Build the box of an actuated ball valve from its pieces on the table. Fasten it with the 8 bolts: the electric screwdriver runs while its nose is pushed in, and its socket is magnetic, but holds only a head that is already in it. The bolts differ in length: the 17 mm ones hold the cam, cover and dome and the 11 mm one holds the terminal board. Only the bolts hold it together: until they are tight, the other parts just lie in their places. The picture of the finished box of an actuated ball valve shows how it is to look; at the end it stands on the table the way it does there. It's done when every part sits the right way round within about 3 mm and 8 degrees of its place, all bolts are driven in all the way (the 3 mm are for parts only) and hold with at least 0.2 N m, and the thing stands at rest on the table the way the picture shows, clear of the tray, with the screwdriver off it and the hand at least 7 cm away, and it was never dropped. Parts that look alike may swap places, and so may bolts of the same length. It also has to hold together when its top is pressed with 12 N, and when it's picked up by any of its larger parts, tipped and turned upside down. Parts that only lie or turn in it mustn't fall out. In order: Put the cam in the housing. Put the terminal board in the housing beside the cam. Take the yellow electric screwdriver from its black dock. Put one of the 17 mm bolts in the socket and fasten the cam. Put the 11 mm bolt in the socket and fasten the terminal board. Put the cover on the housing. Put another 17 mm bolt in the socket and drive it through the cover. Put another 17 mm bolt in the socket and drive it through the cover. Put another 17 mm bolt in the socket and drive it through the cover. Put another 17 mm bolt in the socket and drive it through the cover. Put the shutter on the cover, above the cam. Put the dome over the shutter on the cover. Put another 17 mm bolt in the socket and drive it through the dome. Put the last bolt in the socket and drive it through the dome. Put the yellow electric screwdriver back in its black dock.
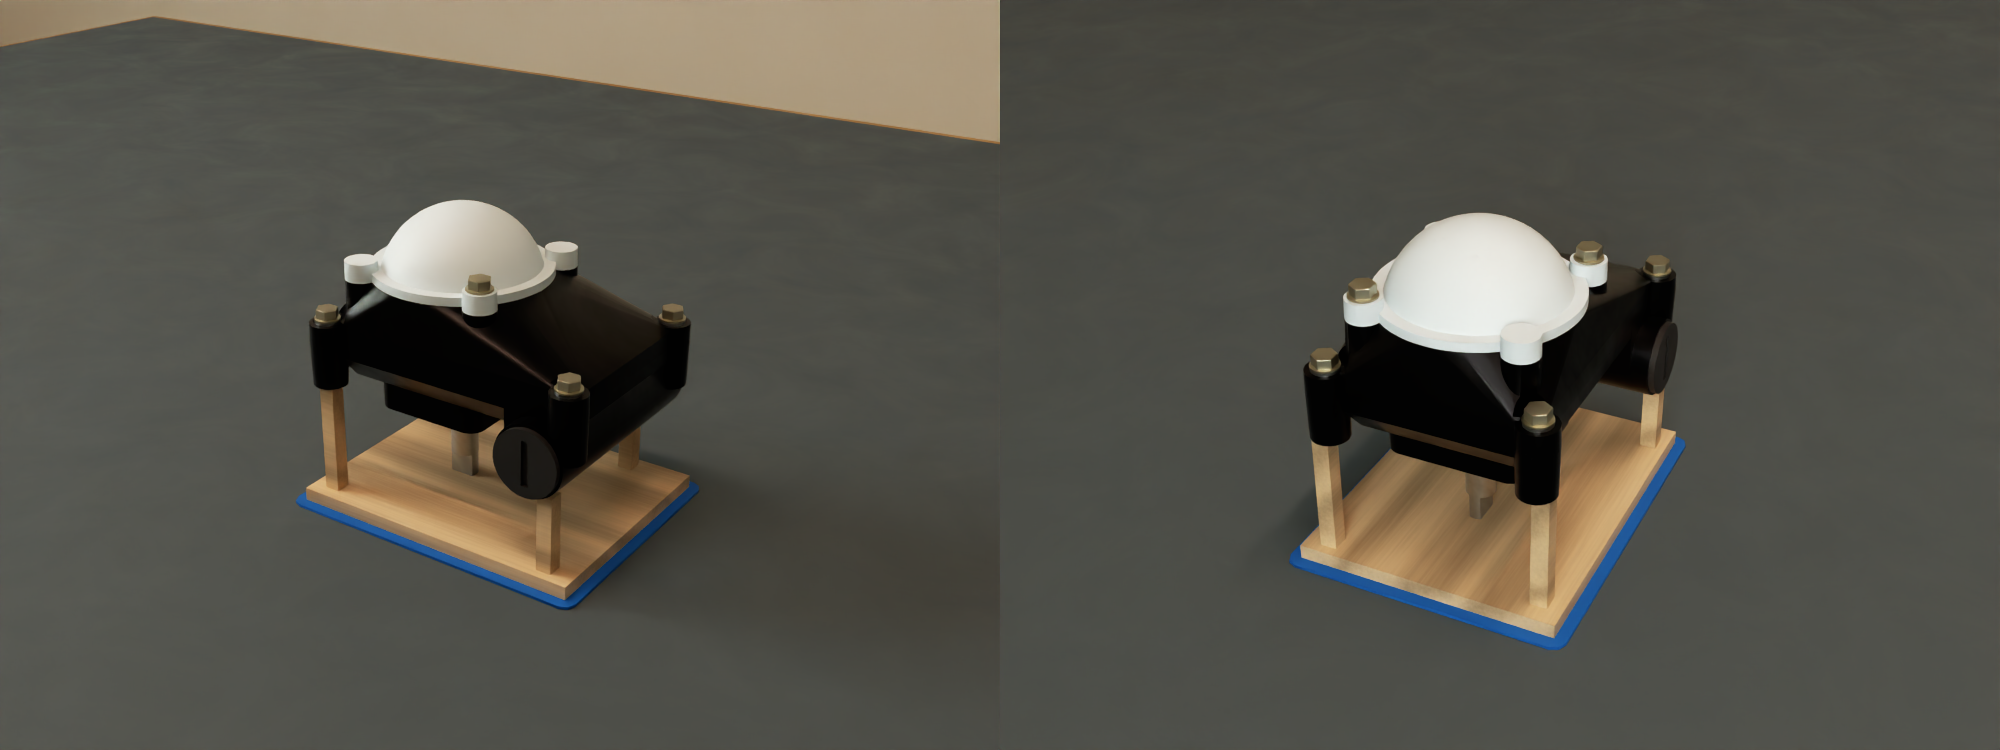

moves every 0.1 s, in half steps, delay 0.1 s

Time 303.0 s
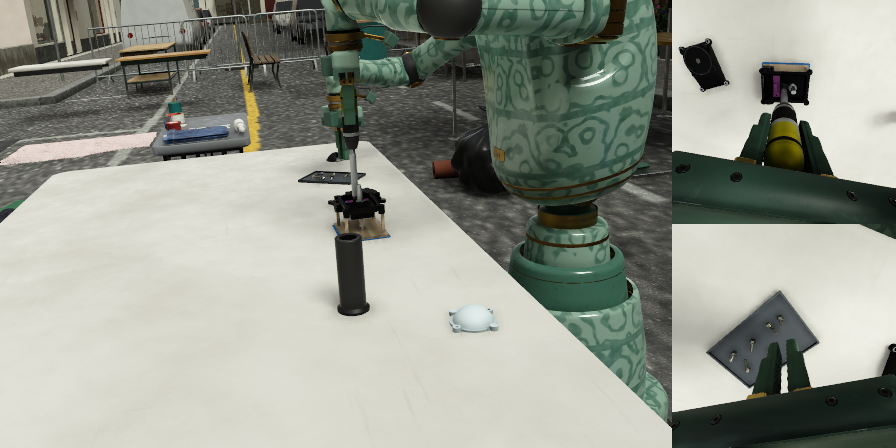C518 R500594673500600499562500422008e549547726 L504554570500600500496500400031e541504508

hold
hold
L502508501
hold
hold
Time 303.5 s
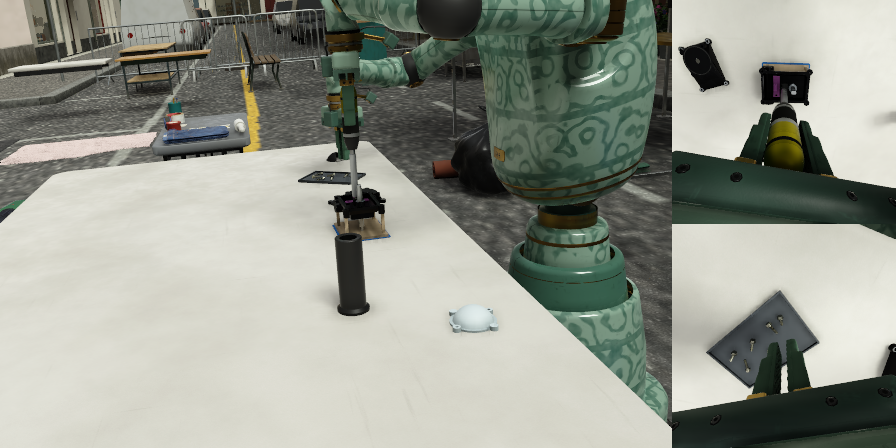C518 R500594673500600499562500422008e549547726 L504554570500600500496500400031e541505508

hold
L500508500
hold
hold
hold
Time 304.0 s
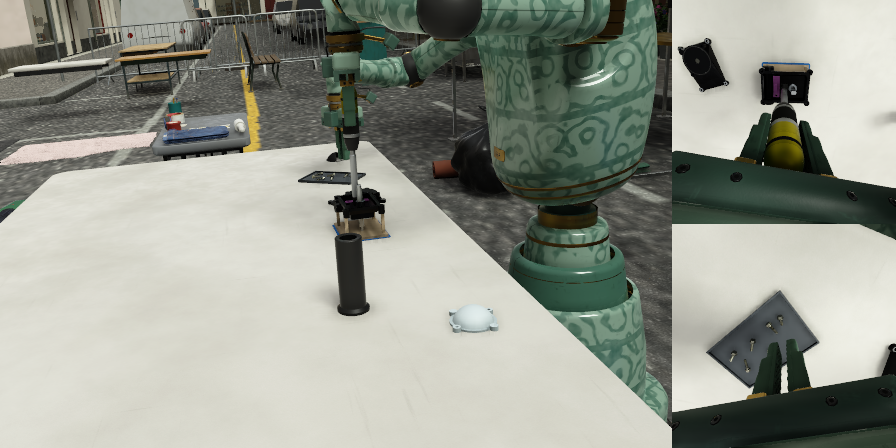C518 R500594673500600499562500422008e549547726 L504554570500600500496500400031e541505508

L500508500
hold
hold
L500508500
hold
